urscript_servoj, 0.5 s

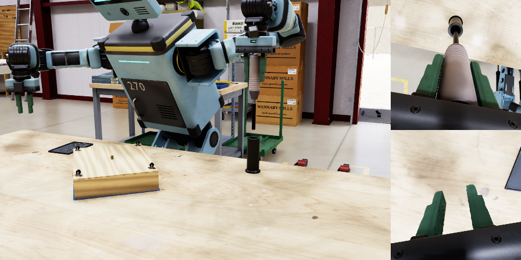R joints 113 60 -79 113 89 -97 15, 471 -299 907, 0 0 -100, -61 79 0, 29. L joints 95 130 -48 120 115 -100 10, 205 557 1057, 0 0 -100, 20 -98 0, 34. Torso joints 367. Base. Camera 1254 1145 1168, -77 -60 -22, -61 79 -1
servoj([1.9786, 1.0411, -1.3755, 1.9735, 1.5550, -1.6864, 0.2701]) # right
rq_move(188) # right
servoj([1.6507, 2.2612, -0.8365, 2.0987, 2.0057, -1.7455, 0.1794]) # left
rq_move(177) # left
set_torso([0.367])
set_base([0.000, 0.000, 0.0000])

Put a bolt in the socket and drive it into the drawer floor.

servoj([1.9768, 1.0410, -1.3760, 1.9763, 1.5542, -1.6851, 0.2728]) # right
servoj([1.6454, 2.2575, -0.8152, 2.0931, 2.0145, -1.7583, 0.1851]) # left
rq_move(254) # left
set_base([0.000, 0.000, 0.0002])
